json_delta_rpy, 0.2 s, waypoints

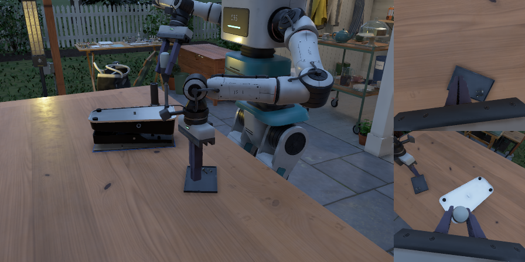R 421 -25 1020, 43 28 -86, 55 -84 0, 37. L 454 387 803, 0 0 -100, 11 -99 0, 3. Base. Camera 754 1157 1282, -34 -86 -38, -93 37 0

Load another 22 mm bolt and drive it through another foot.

{"right": {"position": {"x": -0.4, "y": -0.9, "z": 1.0}, "rotation": {"roll": -0.1, "pitch": -0.1, "yaw": 0.0}, "grip": 0.00}, "left": {"position": {"x": 0.3, "y": -2.0, "z": 2.0}, "rotation": {"roll": -0.9, "pitch": 0.4, "yaw": 1.0}, "grip": 0.00}, "base": {"forward": 0.0, "left": -0.1, "turn_left": 0.0}}
